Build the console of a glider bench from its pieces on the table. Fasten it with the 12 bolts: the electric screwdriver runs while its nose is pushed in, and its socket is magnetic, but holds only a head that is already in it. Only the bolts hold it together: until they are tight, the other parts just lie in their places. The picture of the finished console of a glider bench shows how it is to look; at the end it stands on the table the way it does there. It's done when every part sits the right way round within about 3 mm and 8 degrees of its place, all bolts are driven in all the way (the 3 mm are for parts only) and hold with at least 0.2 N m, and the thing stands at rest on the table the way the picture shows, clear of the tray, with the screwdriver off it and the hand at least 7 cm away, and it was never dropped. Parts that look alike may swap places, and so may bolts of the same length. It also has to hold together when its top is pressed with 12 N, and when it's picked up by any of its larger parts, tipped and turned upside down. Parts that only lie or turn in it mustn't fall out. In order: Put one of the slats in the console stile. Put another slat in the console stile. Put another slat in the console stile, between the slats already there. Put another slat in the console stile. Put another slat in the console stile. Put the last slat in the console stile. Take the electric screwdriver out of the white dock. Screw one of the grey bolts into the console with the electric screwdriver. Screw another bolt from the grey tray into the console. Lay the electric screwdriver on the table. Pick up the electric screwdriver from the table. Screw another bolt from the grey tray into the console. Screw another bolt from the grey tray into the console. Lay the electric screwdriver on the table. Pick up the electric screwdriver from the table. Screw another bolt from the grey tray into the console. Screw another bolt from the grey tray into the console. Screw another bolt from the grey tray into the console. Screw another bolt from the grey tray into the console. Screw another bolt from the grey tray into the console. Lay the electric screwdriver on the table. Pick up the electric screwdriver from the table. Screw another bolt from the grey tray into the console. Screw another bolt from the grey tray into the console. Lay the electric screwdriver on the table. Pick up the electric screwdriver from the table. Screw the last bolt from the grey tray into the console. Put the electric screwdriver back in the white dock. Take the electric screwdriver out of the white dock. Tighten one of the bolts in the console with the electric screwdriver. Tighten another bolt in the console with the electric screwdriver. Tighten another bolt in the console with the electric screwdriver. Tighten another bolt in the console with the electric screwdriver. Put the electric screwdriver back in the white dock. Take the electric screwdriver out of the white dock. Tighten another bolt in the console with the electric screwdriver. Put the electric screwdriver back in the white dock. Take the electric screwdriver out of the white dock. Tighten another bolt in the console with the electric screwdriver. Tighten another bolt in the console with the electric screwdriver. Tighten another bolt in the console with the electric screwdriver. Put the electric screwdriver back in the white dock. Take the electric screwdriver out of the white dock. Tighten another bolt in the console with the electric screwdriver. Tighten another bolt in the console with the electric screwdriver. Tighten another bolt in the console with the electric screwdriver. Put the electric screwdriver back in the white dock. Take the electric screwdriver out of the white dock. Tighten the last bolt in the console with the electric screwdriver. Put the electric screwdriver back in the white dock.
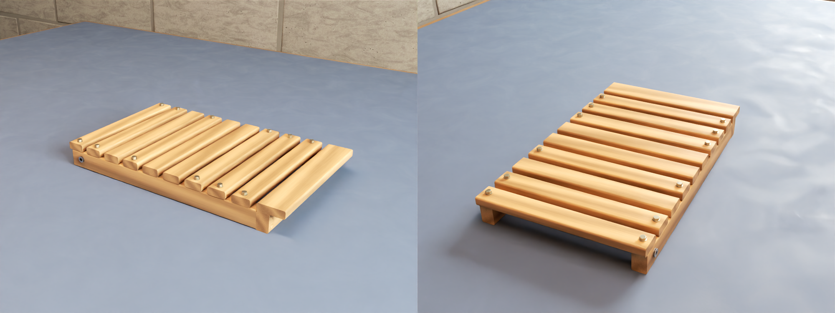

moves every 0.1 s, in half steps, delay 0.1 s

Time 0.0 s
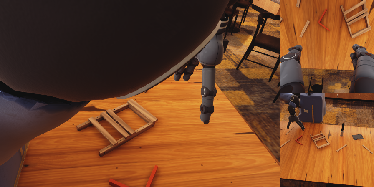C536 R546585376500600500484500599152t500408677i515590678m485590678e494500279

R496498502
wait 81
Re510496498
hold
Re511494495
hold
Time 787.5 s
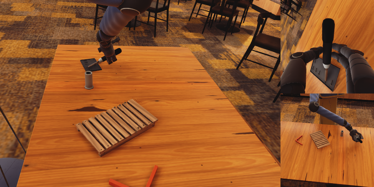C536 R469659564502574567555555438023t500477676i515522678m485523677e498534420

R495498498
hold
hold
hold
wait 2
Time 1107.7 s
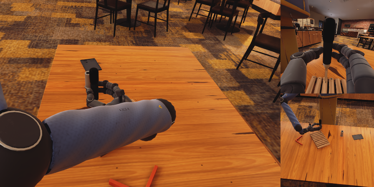C536 R472625426429500570570499571023t500478676i515523678m485524678e461560300

hold
hold
hold
hold
hold
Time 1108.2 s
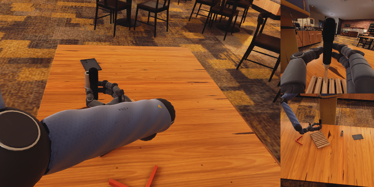C536 R471625425429500570570499571023t500478676i515523678m485523678e461560300

hold
hold
hold
hold
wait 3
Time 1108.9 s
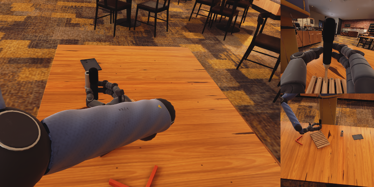C536 R471625425429500570570499571023t500478676i515523678m485523678e461560300

hold
hold
hold
Rm500482493
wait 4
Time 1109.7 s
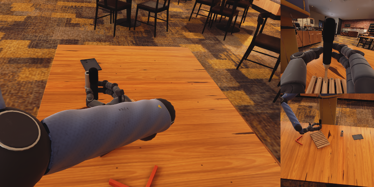C536 R471625425429500570570499571023t500478676i515523678m485523677e461560300

hold
Rm500482494
hold
hold
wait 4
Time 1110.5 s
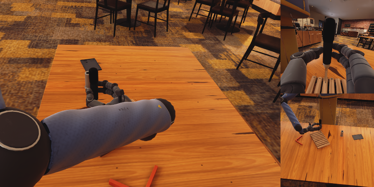C536 R471625425429500570570499571023t500478676i515523678m485523678e461560300

hold
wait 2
R484498503
R470500502
R457502501
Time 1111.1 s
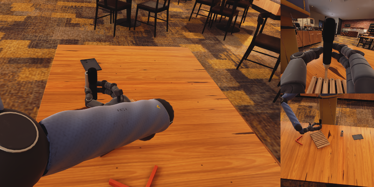C536 R469626426429500570570499571023t500478676i515523678m485523678e460560299

R454502500
R463506500
R478508500
R490506502
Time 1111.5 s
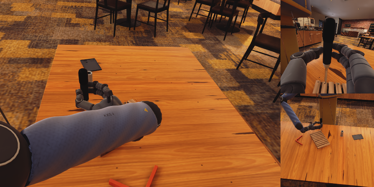C536 R462627426429500570570499571023t500478676i515523678m485523678e456561296

R494500501498500501500
hold
hold
R496496502
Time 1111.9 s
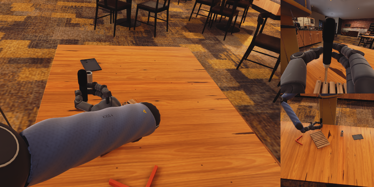C536 R461628425429500570570500571023t500478676i515523678m485523678e455562295

hold
R498498501
R498502501
R496502502
R496502502
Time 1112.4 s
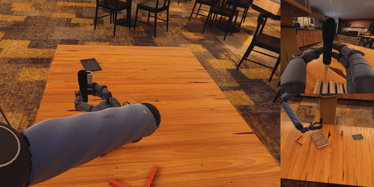C536 R461629426429500570570500571023t500478676i515523678m485523678e456562296

R496502500
hold
hold
hold
hold
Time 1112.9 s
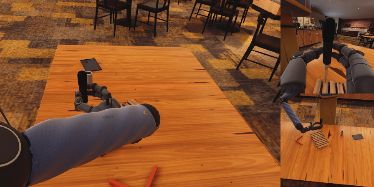C536 R461630425429500570570500571023t500478676i515523678m485523678e456562296

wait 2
R500498504
R505496507
R504496505i500480493
hold
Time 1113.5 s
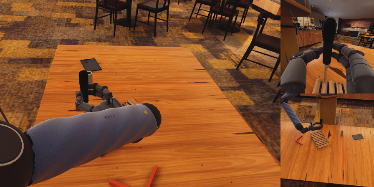C536 R462630426429500570570500571023t500478676i515523678m485523678e456563297

R490496498
R483494490
R483494492
R490496498
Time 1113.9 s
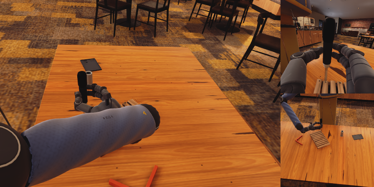C536 R460630425429500570570500571023t500478676i515523678m485523678e455562296

R502498506
R511498515
R508496514
hold
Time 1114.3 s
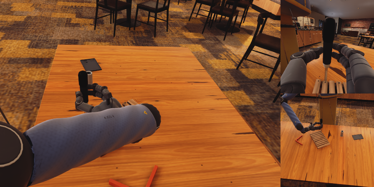C536 R462630426429500570570500571023t500478676i515523678m485523678e456563297

R491496495
R482496488
R483496490
hold
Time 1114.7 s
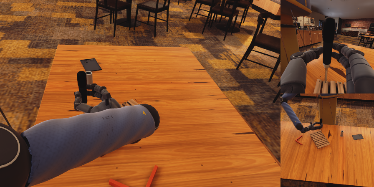C536 R460630425429500570570500571023t500478676i515523678m485523678e455562296

R503498507
R511498515
R508496514
hold
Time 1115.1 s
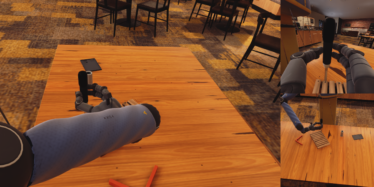C536 R462630427429500570570500571023t500478676i515523678m485523678e456563297

R494496496
R490496491
hold
hold
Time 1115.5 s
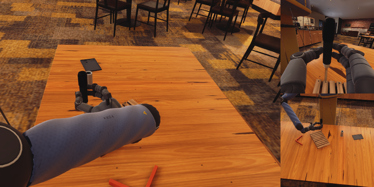C536 R461630426429500570570500571023t500478676i515523678m485523678e455563296

hold
hold
R496496500e483538512
hold
R494500501
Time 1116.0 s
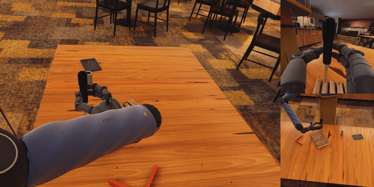C536 R461630426429500570570500571023t500478676i515523678m485523678e452568297

R496502502e511494506
R494506502
R496504500e513488505
R496504500
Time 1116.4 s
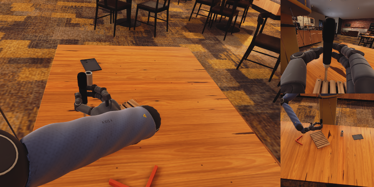C536 R460632426429500570570500571023t500478676i515523678m485523678e454567298

hold
hold
hold
hold
hold
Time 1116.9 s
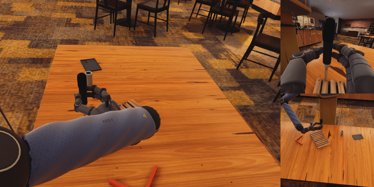C536 R461632426429500570570500571023t500478676i515523678m485523678e454566298

hold
R499498503
R504496505
hold
hold
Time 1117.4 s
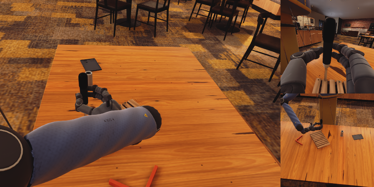C536 R462632426429500570570500571023t500478676i515523678m485523678e455566298

R490498496
R483496490
R485496491
R493496499
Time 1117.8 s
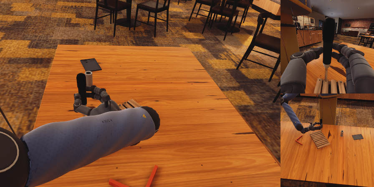C536 R460632425429500570570500571023t500478676i515523678m485523678e454566297

R503496507m500482493
R510496513
R507496512
hold
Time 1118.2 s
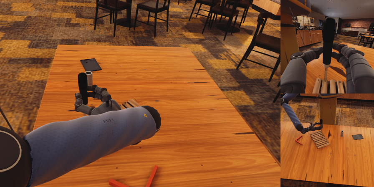C536 R461632426429500570570500571023t500478676i515523678m485523677e454566298

R490496496
R482496488
R485498491
hold
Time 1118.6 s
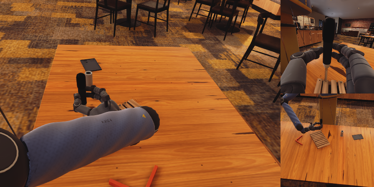C536 R459632425429500570570500571023t500478676i515523678m485523677e454566297

R503496507
R511496515
R507496512
hold
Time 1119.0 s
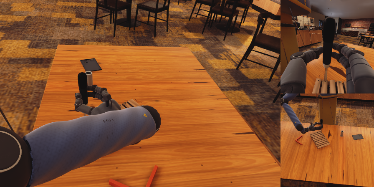C536 R461632427429500570570500571023t500478676i515523678m485523677e454567298

R489498494
R483496490
R485496491
hold
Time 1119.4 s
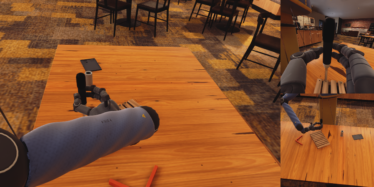C536 R459632425429500570570500571023t500478676i515523678m485523677e453566297

R502498504
R505496507
R504496505
hold
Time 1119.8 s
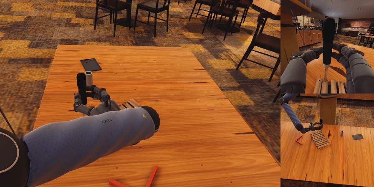C536 R460632426429500570570500571023t500478677i515523678m485523677e454566298

hold
hold
Re483536512
hold
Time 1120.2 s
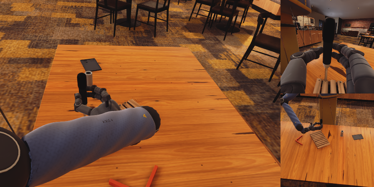C536 R461632426429500570570500571023t500478677i515523678m485523677e454566298

R494498501
R496502502m500482494e513492505
R496506502
R498506501e516488506
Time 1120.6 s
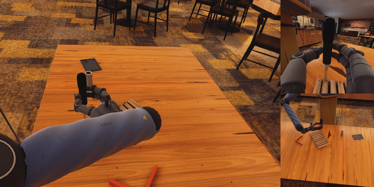C536 R460632426429500570570500571023t500478676i515523678m485523677e452570298

R496506502
hold
hold
hold
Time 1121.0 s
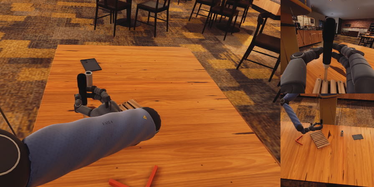C536 R460633426429500570570500571023t500478676i515523678m485523677e453569299

hold
hold
Ri500480492
hold
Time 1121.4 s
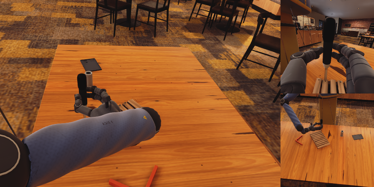C536 R460633426429500570570500571023t500478676i515523678m485523677e453569299

hold
hold
hold
hold
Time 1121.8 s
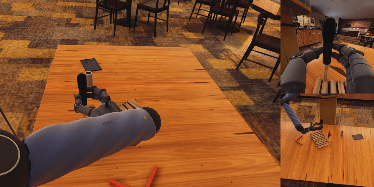C536 R460633426429500570570500571023t500478676i515523678m485523677e453569299

hold
hold
hold
hold
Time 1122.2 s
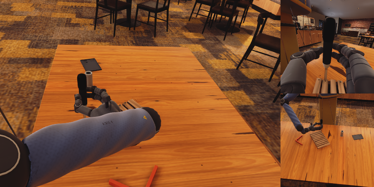C536 R460633426429500570570500571023t500478676i515523678m485523677e453569299

Rm500483494
hold
hold
R497498499e509488501
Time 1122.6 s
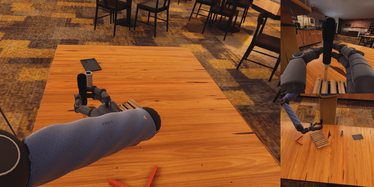C536 R460633426429500570570500571023t500478676i515523678m485523677e453569299

R497494499
R497494499e511482495
R496494500
hold
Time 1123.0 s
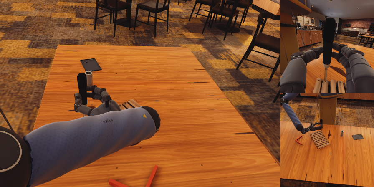C536 R460632426429500570570500571023t500478677i515523678m485523677e454567298

hold
hold
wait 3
R501498502
R506498504
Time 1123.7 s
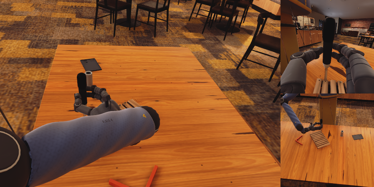C536 R460632426429500570570500571023t500478677i515523678m485523677e454566297

R507496506
hold
R495496498
R483496490
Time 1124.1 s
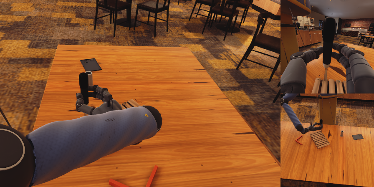C536 R462632426429500570570500571023t500478677i515523678m485523677e455566298

R482496488
R489496494
R499496503
R508498514
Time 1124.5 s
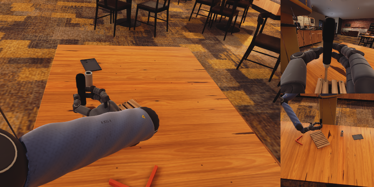C536 R460632424429500570570500571023t500478677i515523678m485523677e454565296

R511498515
R504496509
R493496499
R483496490
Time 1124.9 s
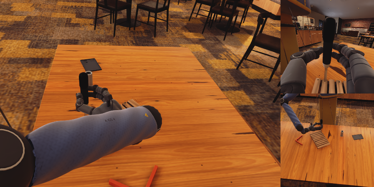C536 R462632426429500570570500571023t500478677i515523678m485523677e455566298

R482496488
hold
R500498504
R508498514
